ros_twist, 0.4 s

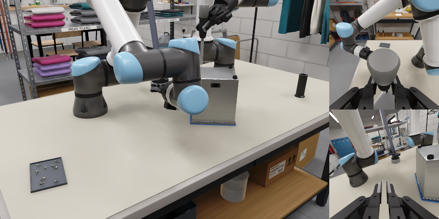R 447 -299 190, -92 34 -21, 39 89 -23, 10. L 429 -107 385, 1 -83 -57, -100 0 0, 29. Camera 1220 -866 521, -74 54 -39, 59 80 0

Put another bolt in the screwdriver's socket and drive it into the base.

right_twist: {linear: {x: -0.015, y: -0.112, z: -0.033}, angular: {x: -0.58, y: -0.12, z: -0.35}}
right_gripper: {position: 0.010}
left_twist: {linear: {x: 0.049, y: 0.204, z: -0.015}, angular: {x: 0.00, y: 0.00, z: 0.00}}
left_gripper: {position: 0.019}
